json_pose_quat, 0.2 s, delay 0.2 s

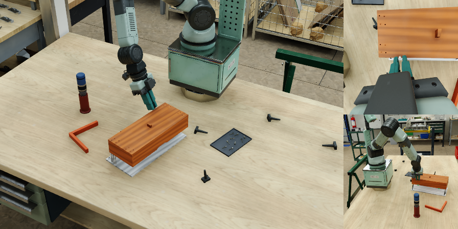R 366 -52 130, 2 41 -91, 100 -6 0, 11. Camera 1664 733 1239, -70 -38 -61, -47 88 0
{"arm": {"position": [0.366, -0.052, 0.130], "rotation": [0.143, -0.711, -0.672, -0.152], "gripper": 0.011}}

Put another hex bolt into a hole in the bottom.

{"arm": {"position": [0.366, -0.056, 0.144], "rotation": [0.144, -0.710, -0.674, -0.147]}}
